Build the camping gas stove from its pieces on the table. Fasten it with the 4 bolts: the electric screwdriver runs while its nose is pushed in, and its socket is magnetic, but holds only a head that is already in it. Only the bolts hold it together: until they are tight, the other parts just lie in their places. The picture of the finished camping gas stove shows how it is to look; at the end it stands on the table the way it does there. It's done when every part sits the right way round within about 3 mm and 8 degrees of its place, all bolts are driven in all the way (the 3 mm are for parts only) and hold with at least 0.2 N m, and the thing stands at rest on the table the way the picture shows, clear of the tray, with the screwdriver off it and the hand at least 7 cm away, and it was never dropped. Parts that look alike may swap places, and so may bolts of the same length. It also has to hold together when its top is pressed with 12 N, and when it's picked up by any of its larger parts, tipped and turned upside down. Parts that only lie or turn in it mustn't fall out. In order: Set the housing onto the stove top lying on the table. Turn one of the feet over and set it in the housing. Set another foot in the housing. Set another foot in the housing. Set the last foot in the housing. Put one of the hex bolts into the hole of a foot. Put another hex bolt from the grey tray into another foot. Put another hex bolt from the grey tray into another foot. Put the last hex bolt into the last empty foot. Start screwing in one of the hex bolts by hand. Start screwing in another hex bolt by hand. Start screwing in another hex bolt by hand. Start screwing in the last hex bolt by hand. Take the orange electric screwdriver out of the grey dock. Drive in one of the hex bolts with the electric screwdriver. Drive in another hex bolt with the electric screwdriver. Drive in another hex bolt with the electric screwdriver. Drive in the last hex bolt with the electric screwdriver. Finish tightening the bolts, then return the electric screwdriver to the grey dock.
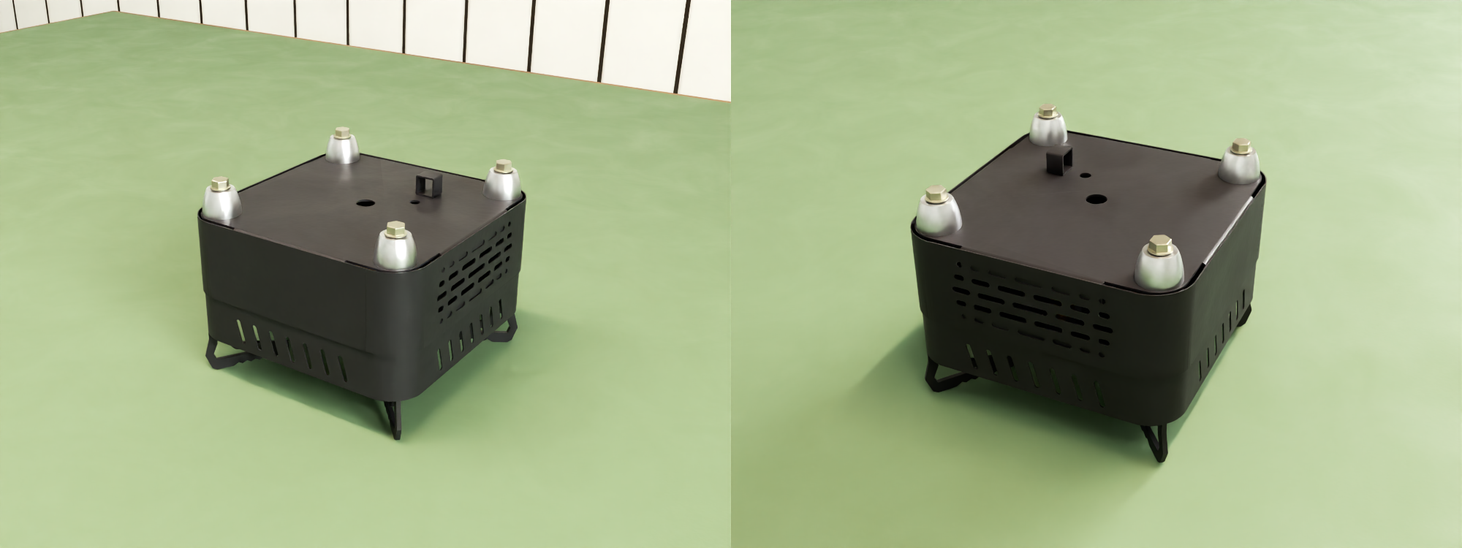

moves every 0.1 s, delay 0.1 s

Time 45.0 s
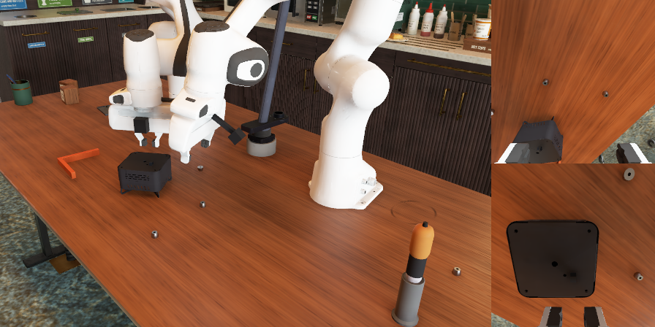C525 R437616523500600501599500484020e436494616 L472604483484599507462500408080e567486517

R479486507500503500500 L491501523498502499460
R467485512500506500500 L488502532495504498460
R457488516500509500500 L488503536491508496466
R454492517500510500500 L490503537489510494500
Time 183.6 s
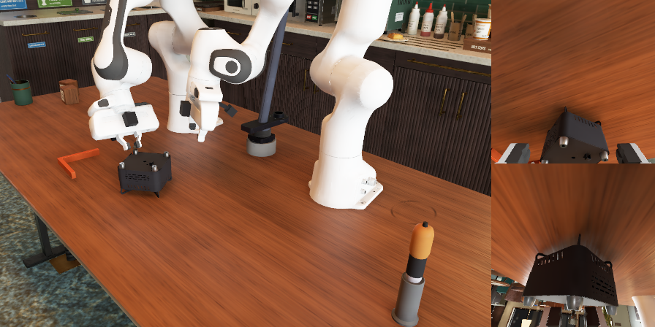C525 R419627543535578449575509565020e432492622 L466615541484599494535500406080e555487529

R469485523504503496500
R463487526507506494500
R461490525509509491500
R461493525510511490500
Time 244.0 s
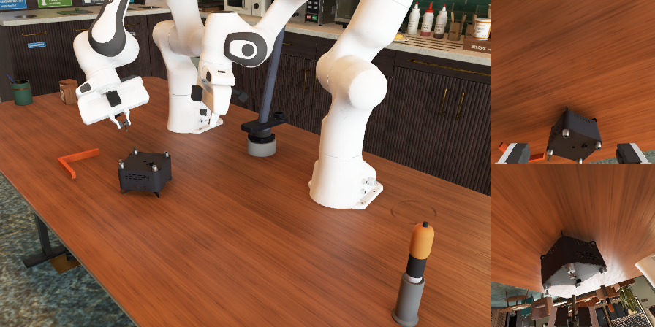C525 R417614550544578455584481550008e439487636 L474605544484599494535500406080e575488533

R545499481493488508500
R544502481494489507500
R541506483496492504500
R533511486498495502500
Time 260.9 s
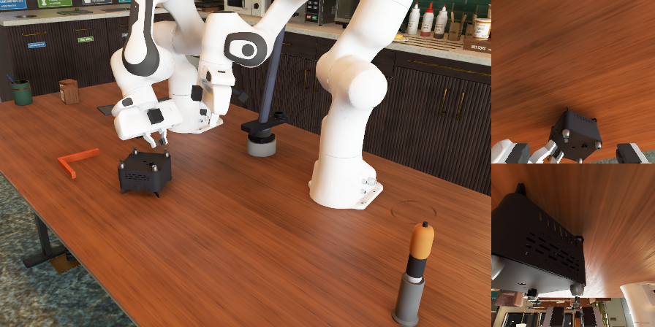C525 R436622543541579455574500567014e438489628 L474605544484599494535500406080e575488533

R456498522507501504500
R455503521508501505500
R454506521510501505500
R455506523511502506503
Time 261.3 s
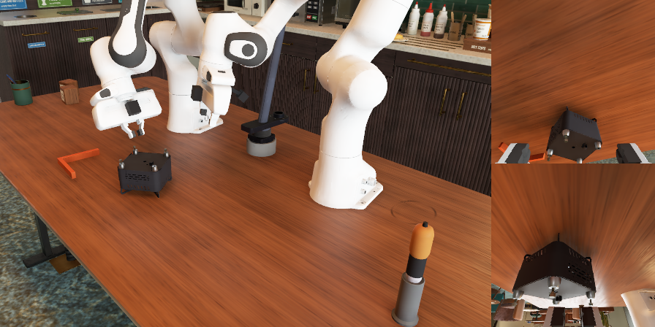C525 R419621551537585462575498567014e437488632 L474605544484599494535500406080e575488533

R455507525511503506500
R456509526511503506500
R457509529511502507500
R459507532512502507496
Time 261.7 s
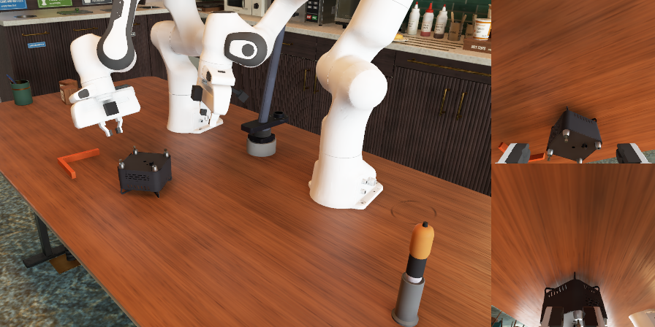C525 R397625564528593477577492563017e430489632 L474605544484599494535500406080e575488533

R461505535512503507500
R463504538512503507500
R465504539512503507500
R466504540512504507500
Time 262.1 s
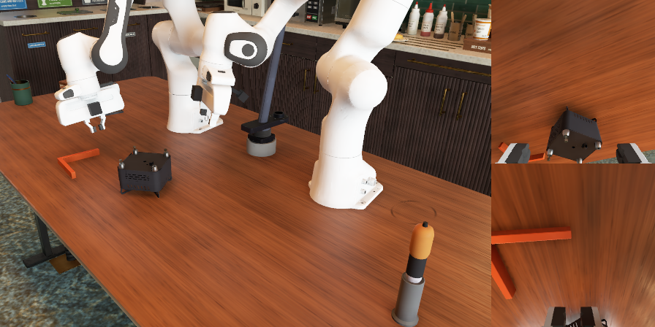C525 R381627579518598494580489558013e427489635 L474605544484599494535500406080e575488533

R468505541512504507500
R470504542512503507500
R473504544513503507500
R475504546513503507500
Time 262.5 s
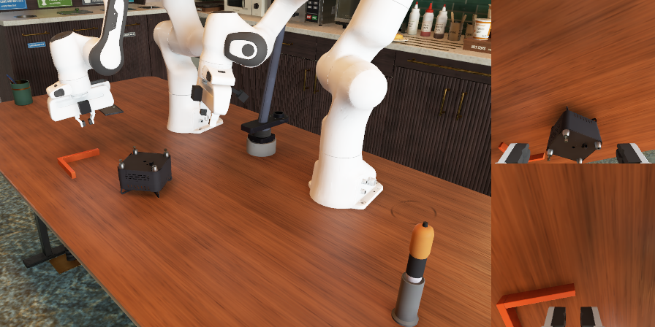C525 R369628595509599509584487553013e424489636 L474605544484599494535500406080e575488533

R477505548512503507500
R480505550512502507500
R482505550512502507500
R484503550511502508500
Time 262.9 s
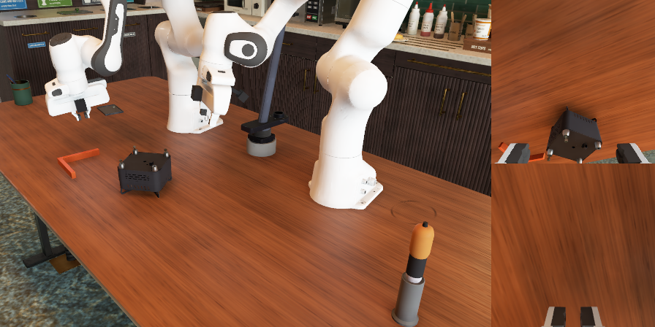C525 R358631619499596528588487546013e419490640 L474605544484599494535500406080e575488533

R486502550511502507500
R488501550511502507500
R490502550511502507500
R492502550510501507500
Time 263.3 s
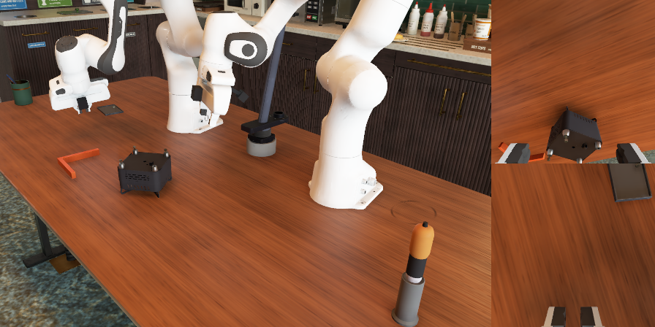C525 R352631640490590543591490541013e416491643 L474605544484599494535500406080e575488533

R495502551509500506500
R499501551509500506500
R502501551509500506500
R503501552508500506500
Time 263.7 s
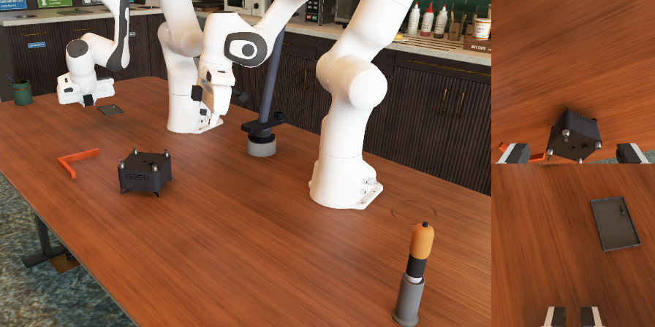C525 R350632662482582555592494540013e414491647 L474605544484599494535500406080e575488533

R504501552507500506500
R506502551506499506500
R509503550506498505500
R510504550505499504500
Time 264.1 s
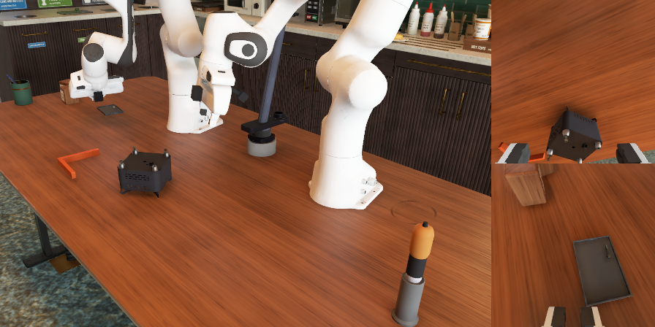C525 R352633685474574562592498540013e410492651 L474605544484599494535500406080e575488533

R510506546503499502500
R508508536
R506509523501500500500
R503509512
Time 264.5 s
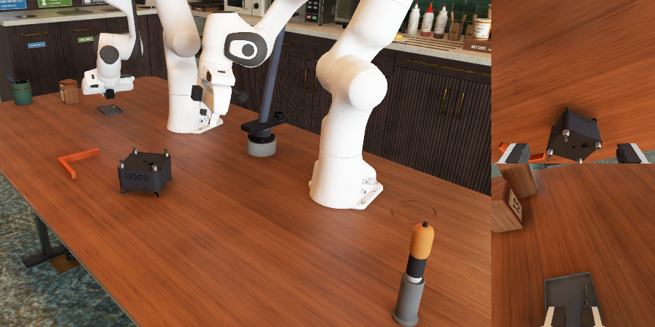C525 R356635702471571564591500542013e404496653 L474605544484599494535500406080e575488533

R502507505
hold
hold
R500500500
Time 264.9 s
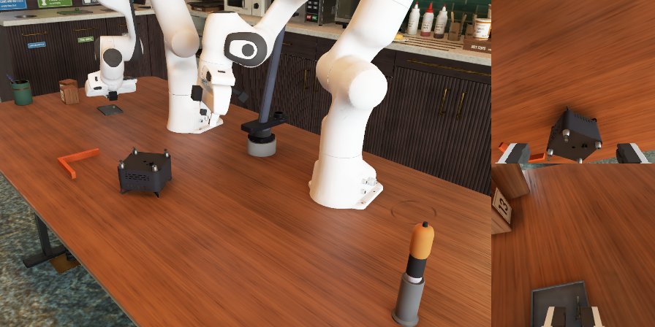C525 R357638705471571564591500541013e401497653 L474605544484599494535500406080e575488533

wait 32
R501502500
R501505500500499500500
R502509500
R503513500500498500500
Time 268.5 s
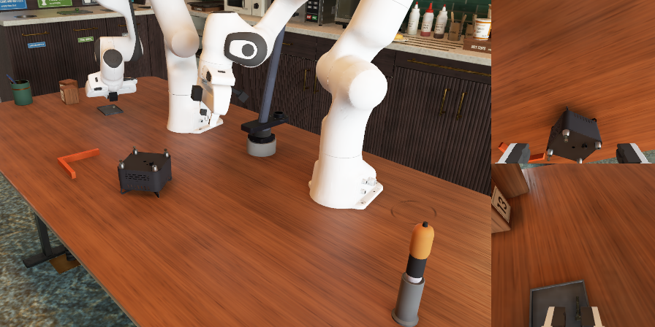C525 R357639705471571564591500542013e400498653 L474605544484599494535500406080e575488533

R504514499
R503511499500499500500
R501508499
R500507500
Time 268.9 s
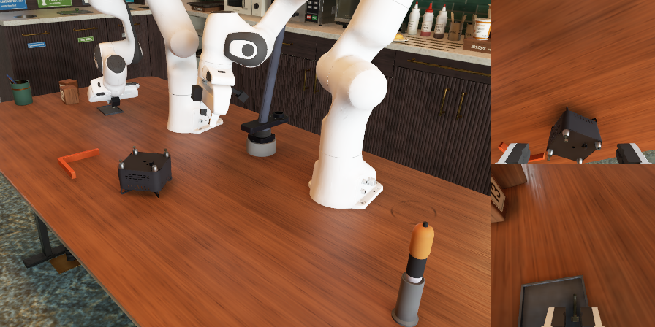C525 R358644704469571564590500544013e395501652 L474605544484599494535500406080e575488533

R500505500
R500503500
R500502500
R499502499
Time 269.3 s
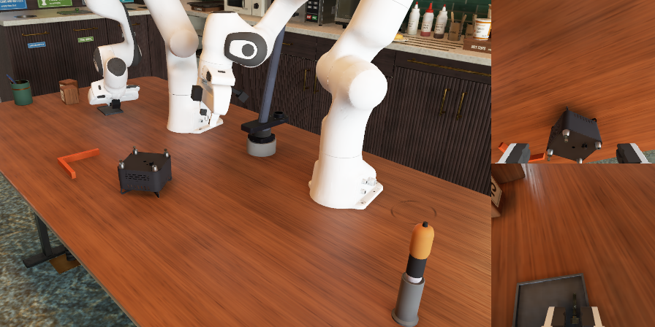C525 R358646704469571564590500544013e392503652 L474605544484599494535500406080e575488533

R498501499
R497500499
R498500499
hold
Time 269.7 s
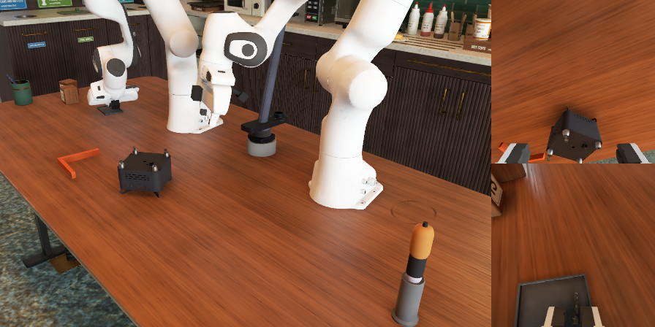C525 R357647704469571564590500544013e392504651 L474605544484599494535500406080e575488533

R500501500
hold
R499502500
hold
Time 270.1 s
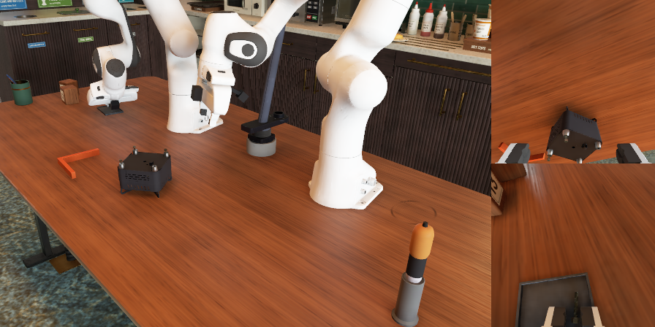C525 R357647704469571564590500544013e391504651 L474605544484599494535500406080e575488533

R500502500
hold
hold
hold
